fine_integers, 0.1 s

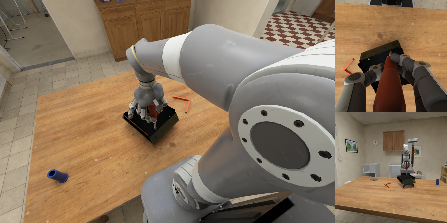R 388 26 271, 1 0 -100, -1 100 0, 17, tips 0 -24 175, 30 7 177, 0 17 178, -30 95 176. Base. Camera 7 125 776, 56 -26 -79, -42 -91 0
38758,2575,27086,-220,31348,-26,1728,0,-2394,17493,3035,678,17702,0,1665,17750,-3034,9478,17621,0,0,0

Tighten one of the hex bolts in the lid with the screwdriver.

38712,2715,26678,-231,31347,-14,250,0,98,16431,3034,-691,17082,0,-821,16564,-3034,9528,17595,6,-1,3
